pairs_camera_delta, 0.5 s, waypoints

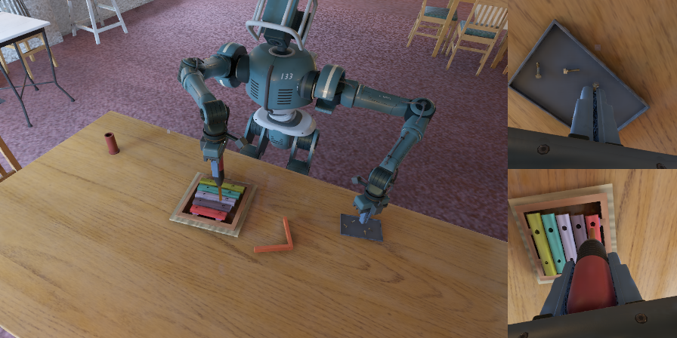R -113 -2 1033, -2 73 68, -18 66 -72, 35. L 401 184 1194, -4 74 67, 95 -19 26, 2. Base. Camera 1718, 3 -74 -67

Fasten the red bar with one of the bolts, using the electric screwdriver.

R: position x=+49 y=-33 z=+11 rotation rx=-0.2 ry=+6.9 rz=+6.4 grip=-35 | L: position x=-29 y=-38 z=-19 rotation rx=+6.5 ry=-7.1 rz=+2.6 grip=-2 | base forward=+0 left=+0 turn_left=+0.0
